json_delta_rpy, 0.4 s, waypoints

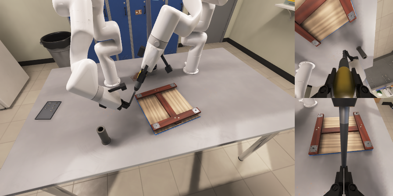R 443 -255 129, -6 68 -73, 100 9 0, 2. L 434 -150 293, 3 -43 -90, 92 -34 19, 34. Camera 940 -231 658, -69 14 -71, 22 98 -2

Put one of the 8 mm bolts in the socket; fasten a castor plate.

{"right": {"position": {"x": -0.1, "y": 0.1, "z": 0.0}, "grip": 0.18}, "left": {"position": {"x": 0.3, "y": -0.3, "z": 0.0}, "rotation": {"roll": -0.2, "pitch": -0.2, "yaw": 0.0}, "grip": 0.00}}
